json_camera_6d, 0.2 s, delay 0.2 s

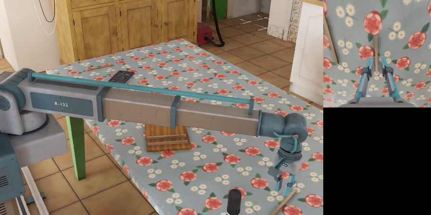R 389 258 1214, 2 87 50, -74 -32 59, 20. Base. Camera 914, -2 -87 -50
{"arm": {"position": [0.389, 0.258, 1.214], "rotation": [-0.669, 0.377, -0.640, -0.743, -0.322, 0.587], "gripper": 0.020}, "base": [0.000, 0.000, 0.000]}

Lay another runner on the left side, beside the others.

{"arm": {"position": [0.401, 0.270, 1.232], "rotation": [-0.682, 0.371, -0.630, -0.731, -0.328, 0.598], "gripper": 0.020}, "base": [0.000, 0.000, 0.000]}
